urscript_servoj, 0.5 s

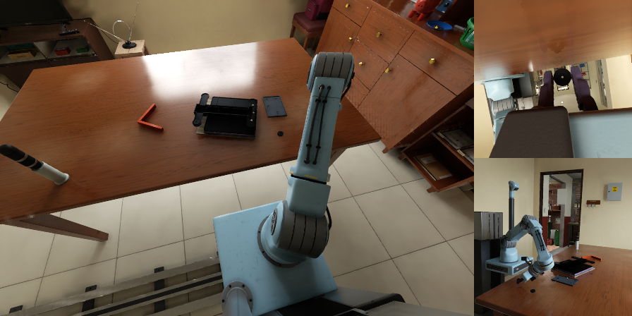R joints 28 58 -9 75 -55 103 -65, 444 -357 26, -74 -9 -67, 12 -99 1, 26. Torso joints 410. Base. Camera 8 168 624, 52 -13 -84, -24 -97 0
servoj([0.4881, 1.0101, -0.1555, 1.3163, -0.9614, 1.8042, -1.1271])
rq_move(164)
set_torso([0.410])
set_base([0.000, 0.000, 0.0000])

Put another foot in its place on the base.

servoj([0.4964, 0.7509, -0.0031, 1.6304, -0.7019, 1.3959, -0.8571])
rq_move(255)
